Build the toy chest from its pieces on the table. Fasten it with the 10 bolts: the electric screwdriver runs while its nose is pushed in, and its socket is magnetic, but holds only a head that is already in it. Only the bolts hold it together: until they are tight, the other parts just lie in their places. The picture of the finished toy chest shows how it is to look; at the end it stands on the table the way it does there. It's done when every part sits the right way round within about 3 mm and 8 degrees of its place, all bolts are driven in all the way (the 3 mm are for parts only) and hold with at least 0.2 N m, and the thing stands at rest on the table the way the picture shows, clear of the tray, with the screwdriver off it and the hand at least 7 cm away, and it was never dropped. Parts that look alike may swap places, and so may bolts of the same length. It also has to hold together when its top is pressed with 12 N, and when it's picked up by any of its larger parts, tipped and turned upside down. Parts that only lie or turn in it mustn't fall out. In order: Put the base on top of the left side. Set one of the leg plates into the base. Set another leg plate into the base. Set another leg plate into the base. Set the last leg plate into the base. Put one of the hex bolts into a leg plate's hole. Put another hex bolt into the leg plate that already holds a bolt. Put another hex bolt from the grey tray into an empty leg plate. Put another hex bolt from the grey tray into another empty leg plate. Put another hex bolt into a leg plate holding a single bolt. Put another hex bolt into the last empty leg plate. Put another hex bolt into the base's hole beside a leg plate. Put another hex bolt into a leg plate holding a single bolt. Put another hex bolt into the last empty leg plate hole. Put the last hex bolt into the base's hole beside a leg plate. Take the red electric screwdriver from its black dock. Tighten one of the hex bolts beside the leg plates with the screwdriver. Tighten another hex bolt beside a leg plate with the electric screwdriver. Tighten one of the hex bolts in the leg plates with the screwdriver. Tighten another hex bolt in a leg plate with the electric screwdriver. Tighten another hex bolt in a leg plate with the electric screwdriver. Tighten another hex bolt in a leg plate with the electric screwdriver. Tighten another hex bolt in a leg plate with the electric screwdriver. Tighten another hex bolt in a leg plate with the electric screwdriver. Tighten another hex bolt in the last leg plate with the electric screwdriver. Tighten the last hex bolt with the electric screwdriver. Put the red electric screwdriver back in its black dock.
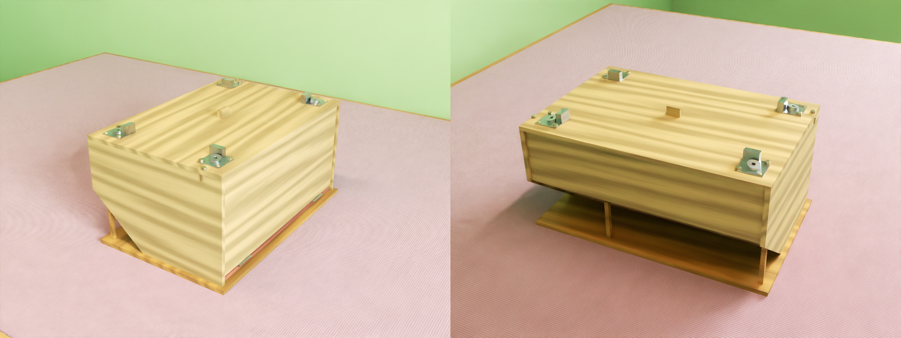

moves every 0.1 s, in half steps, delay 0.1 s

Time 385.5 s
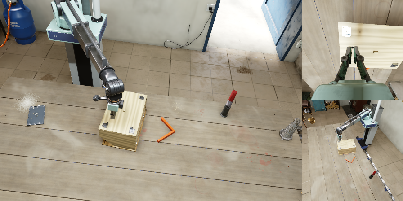C549 R476782455490600502509499600006e474725476

R621512470502502530500
R613522473503500528500
R597532477500500520500
R574540484501500512500
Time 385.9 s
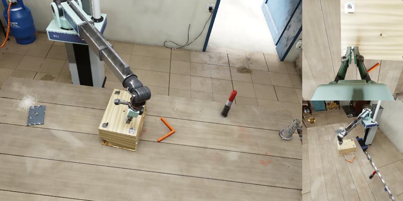C549 R493783451475597504510499599006e495728471

R545542490
R523540494
R508530497
R502520499
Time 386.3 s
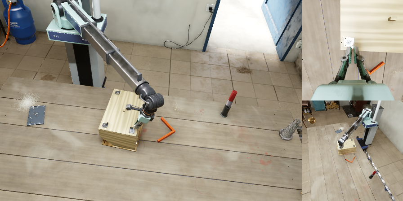C549 R503790448470595504510499599006e507735468

R500512500
R500508500
hold
R500502500
